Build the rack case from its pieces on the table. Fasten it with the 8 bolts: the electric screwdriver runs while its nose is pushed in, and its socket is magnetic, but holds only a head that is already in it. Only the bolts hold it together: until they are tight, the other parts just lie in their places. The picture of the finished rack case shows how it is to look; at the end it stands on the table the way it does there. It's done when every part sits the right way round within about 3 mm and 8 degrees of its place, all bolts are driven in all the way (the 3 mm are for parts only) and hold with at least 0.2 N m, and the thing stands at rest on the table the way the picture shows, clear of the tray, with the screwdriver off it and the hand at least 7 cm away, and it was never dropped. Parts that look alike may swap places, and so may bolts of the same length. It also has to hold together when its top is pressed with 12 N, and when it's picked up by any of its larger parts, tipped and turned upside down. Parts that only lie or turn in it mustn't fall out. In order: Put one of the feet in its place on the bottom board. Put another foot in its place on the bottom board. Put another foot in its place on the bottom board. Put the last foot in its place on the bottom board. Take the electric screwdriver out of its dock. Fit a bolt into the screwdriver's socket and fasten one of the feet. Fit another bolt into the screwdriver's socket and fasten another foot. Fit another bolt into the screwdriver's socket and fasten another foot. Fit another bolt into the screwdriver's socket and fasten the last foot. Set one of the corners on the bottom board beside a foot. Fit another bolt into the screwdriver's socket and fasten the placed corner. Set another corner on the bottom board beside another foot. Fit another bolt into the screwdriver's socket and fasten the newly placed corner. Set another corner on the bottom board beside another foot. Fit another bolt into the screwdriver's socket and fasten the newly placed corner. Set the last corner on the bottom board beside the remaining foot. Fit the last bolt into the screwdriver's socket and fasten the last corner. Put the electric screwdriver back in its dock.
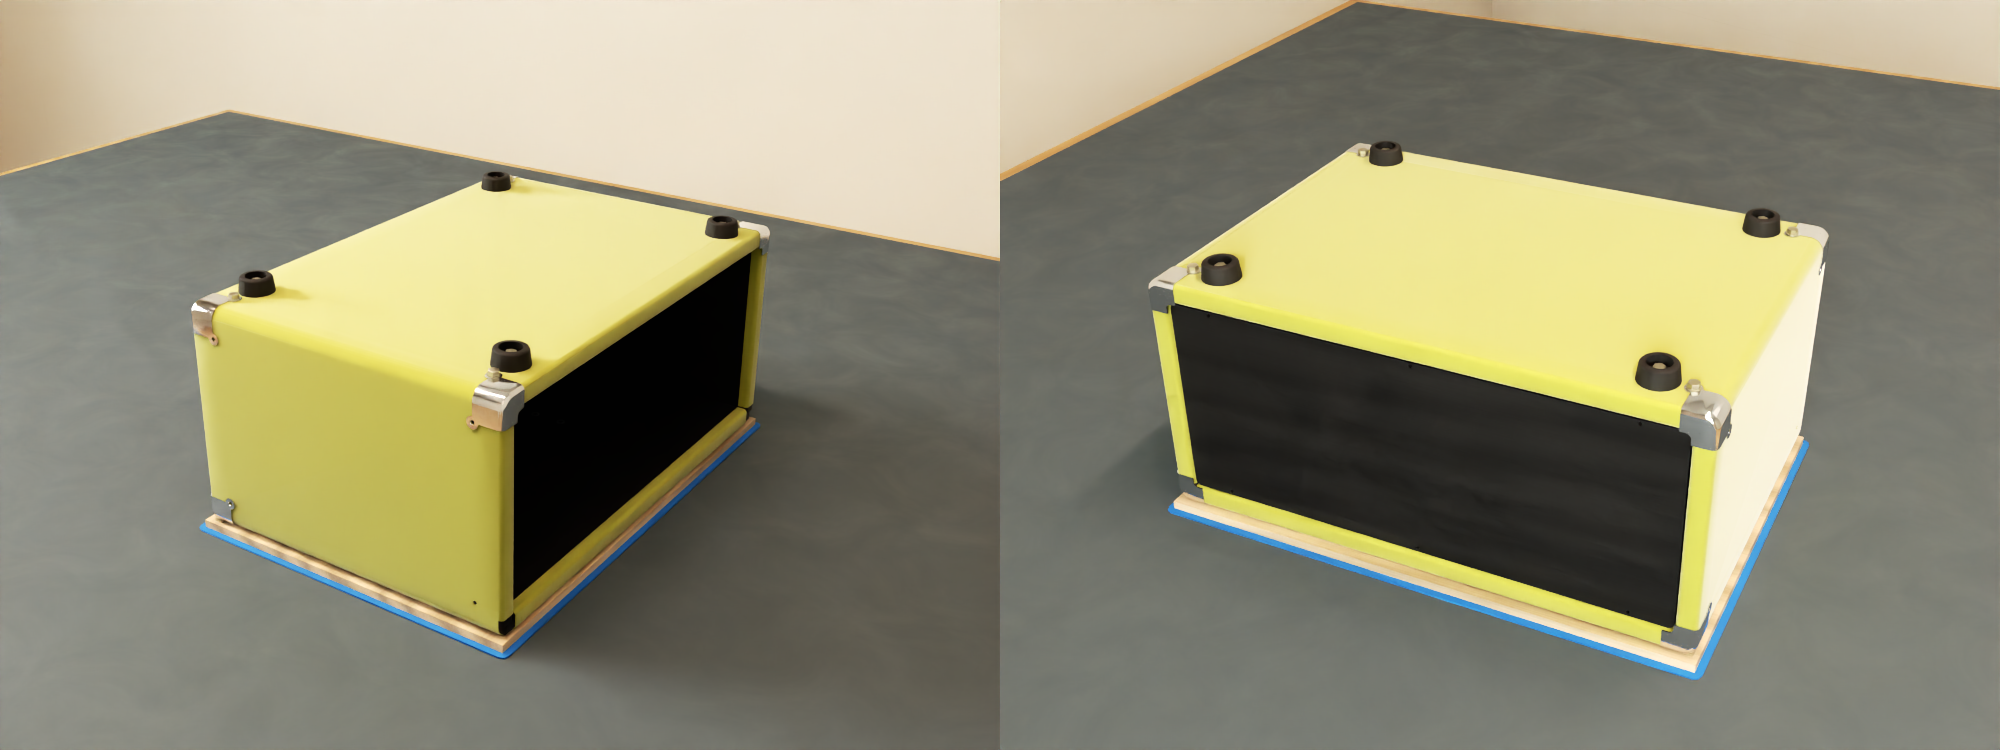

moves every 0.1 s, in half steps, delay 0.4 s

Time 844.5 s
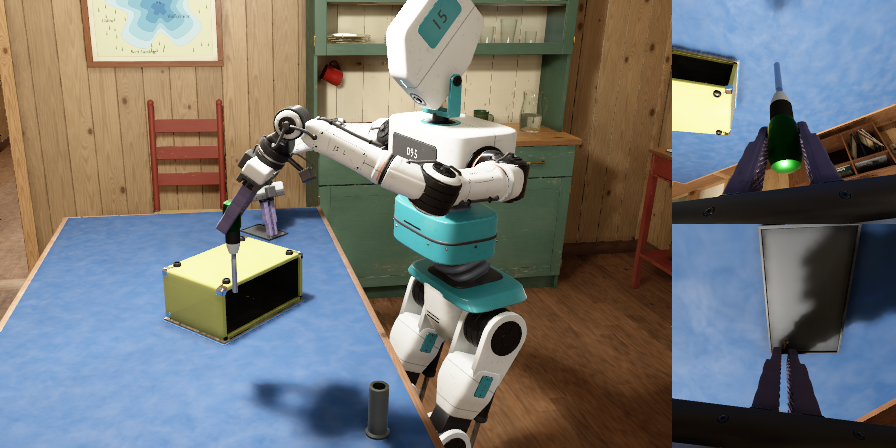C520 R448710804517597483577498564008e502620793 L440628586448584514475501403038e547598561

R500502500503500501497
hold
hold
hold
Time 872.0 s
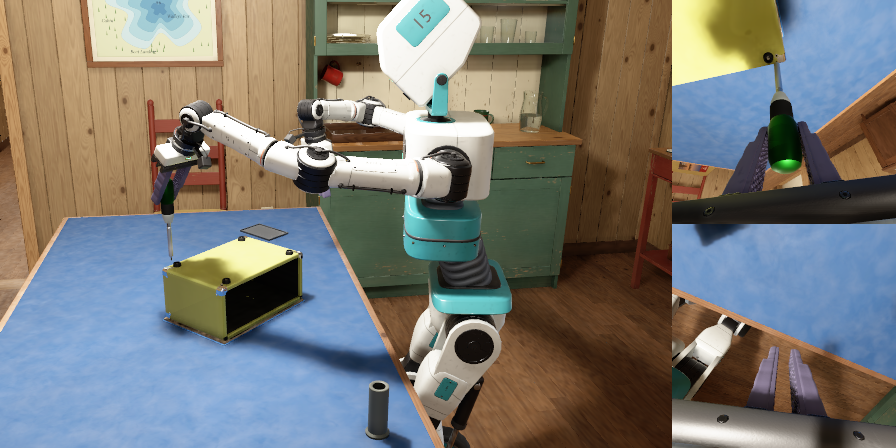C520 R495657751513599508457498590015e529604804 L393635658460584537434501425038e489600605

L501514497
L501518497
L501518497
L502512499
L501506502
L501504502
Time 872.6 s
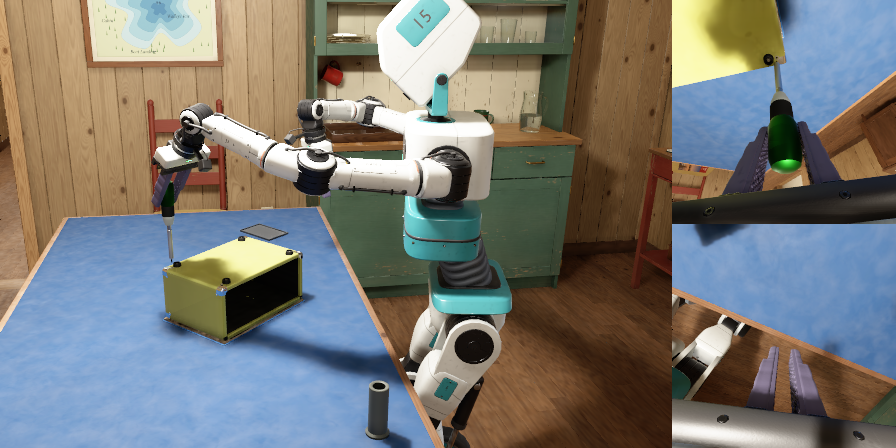C520 R495657751513599508457498590015e529604804 L393638658460584537434501425038e489602603

L502504499
L502502499
hold
hold
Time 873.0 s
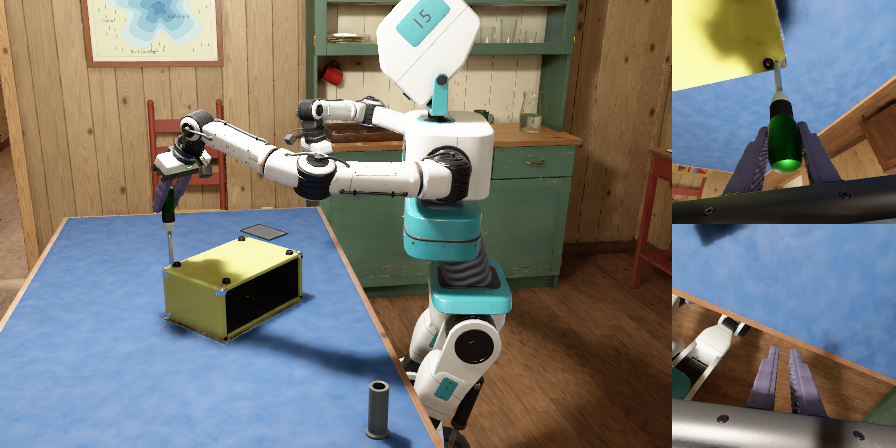C520 R495657751513599508457498590015e529604804 L393641658460584537434501425038e489603603

hold
hold
hold
hold
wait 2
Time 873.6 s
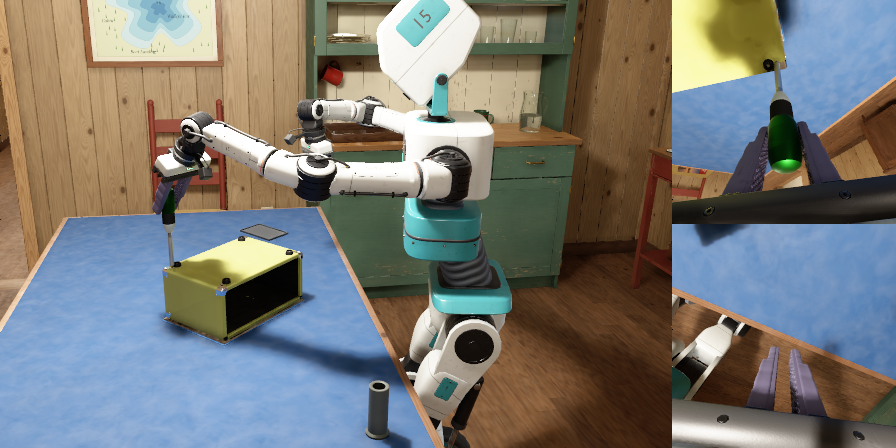C520 R495657751513599508457498590015e529604804 L393641658460584537434501425038e489604602

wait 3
L499500498
L499502498
L500502500
L502502499
L505500496
L502500499
L497500503
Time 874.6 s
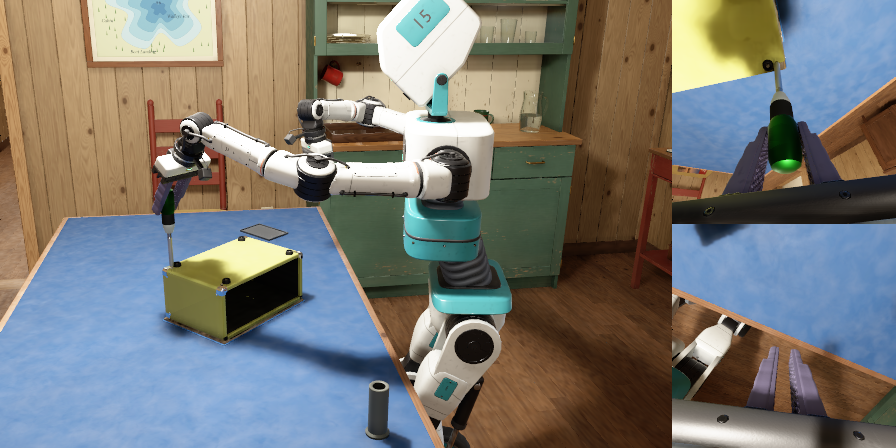C520 R495657751513599508457498590015e529604804 L393642658460584537434501425038e489604602

L498500501
L498500496
L503500497
L504502500
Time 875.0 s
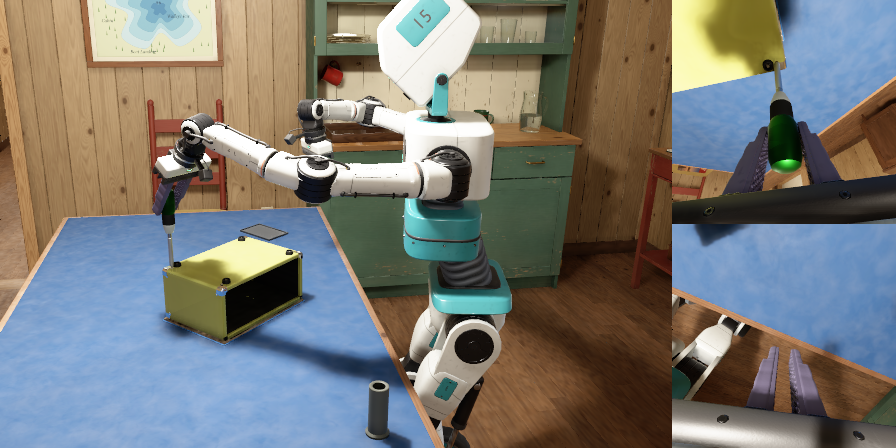C520 R495657751513599508457498590015e529604804 L393642658460584537434501425038e489604602

L501502502
L496502500
L497502499
L503502497
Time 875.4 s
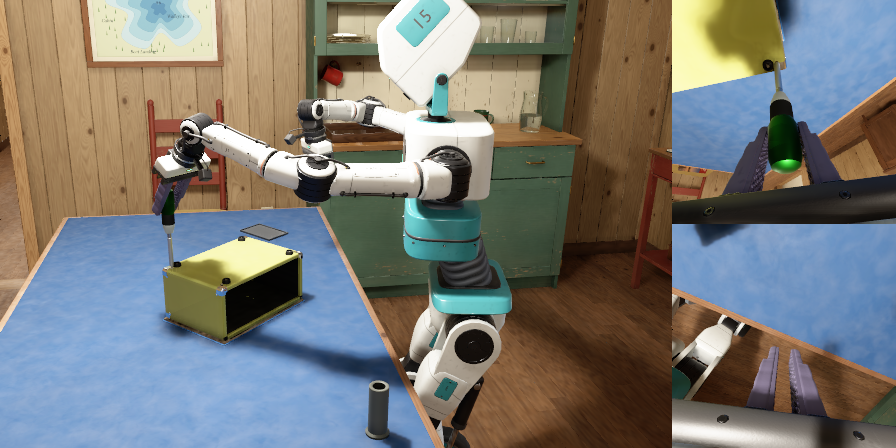C520 R495657751513599508457498590015e529604804 L393642658459584537434501425038e489604602

L504502498
L502502504499500498500
L500504504
L500506500
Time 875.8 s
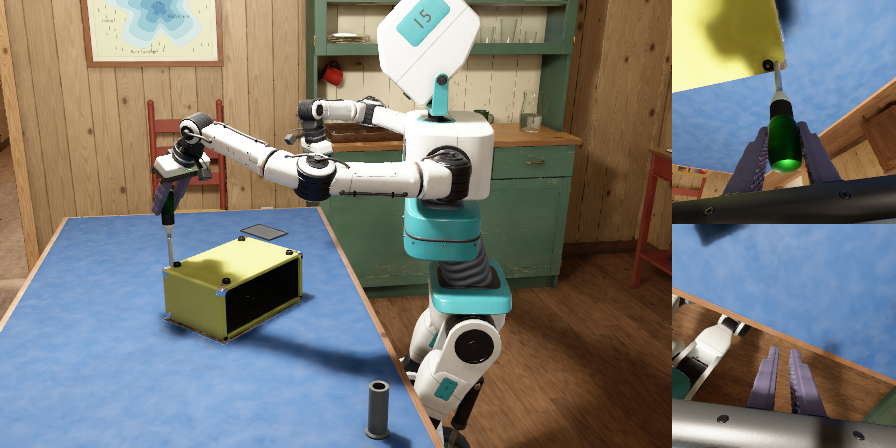C520 R495657751513599508457498590015e529604804 L393642658460584537434501425038e489604602

L501512497
L501516497
L501516497
hold
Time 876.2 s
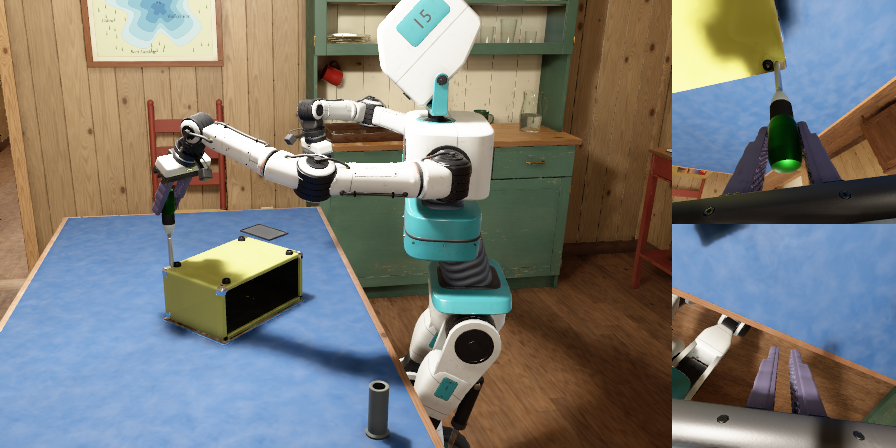C520 R495657751513599508457498590015e529604804 L393642658460584536434501425038e489604603

hold
hold
hold
hold
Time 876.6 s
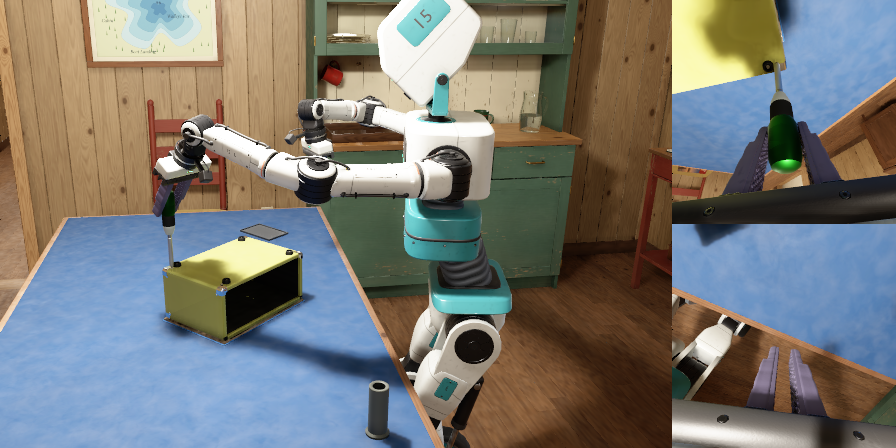C520 R495657751513599508457498590015e529604804 L393643658459583537434501425038e489605602

hold
hold
hold
hold
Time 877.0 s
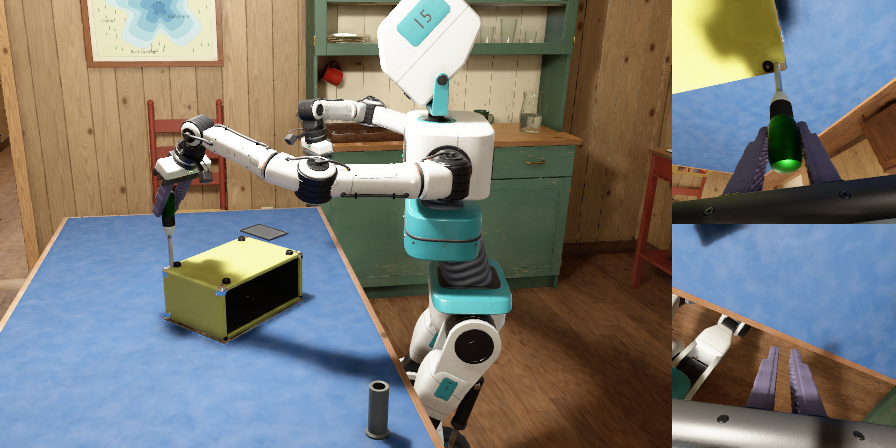C520 R495657751513599508457498590015e529604804 L393643658459583537434501425038e489605602

hold
hold
hold
hold
